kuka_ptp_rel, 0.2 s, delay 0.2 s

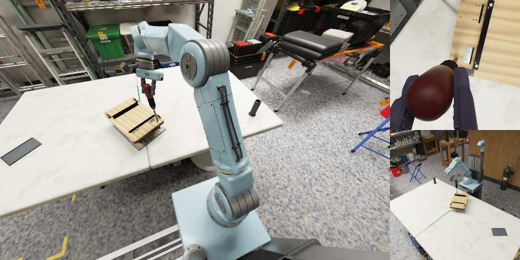R joints -4 33 19 69 -25 116 19, 543 200 289, -37 30 -88, 61 79 1, 34. Torso joints 405. Base. Camera 11 159 626, 59 -21 -78, -34 -94 0

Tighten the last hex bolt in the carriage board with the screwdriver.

PTP_REL {A1 -0.04, A2 0.00, A3 0.02, A4 -0.15, A5 -0.10, A6 0.18, A7 -0.02}
GRIP(25.0)
